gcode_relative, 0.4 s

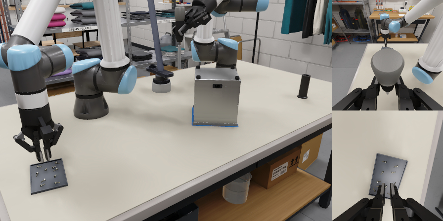R 432 -716 84, -1 1 -100, 3 -100 -1, 10. L 411 -207 381, 0 -82 -57, -100 0 0, 29. Camera 1220 -866 521, -74 54 -39, 59 81 0

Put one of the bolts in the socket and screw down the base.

T1 G91 G1 X1.9 Y8.5 Z-8.5 A-0.2 B0.2 C-15.9 S10.4
T2 G91 G1 X0.0 Y0.0 Z0.0 A0.0 B0.0 C0.0 S18.8
